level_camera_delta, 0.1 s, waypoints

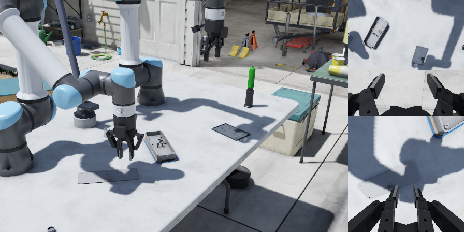R -152 663 1204, 1 100 0, 98 -1 -22, 31. L 161 399 1528, 0 100 0, 56 0 83, 85. Camera 758, 1 40 92, 100 -2 0

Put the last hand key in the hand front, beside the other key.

R480501456500536500500 L500500500
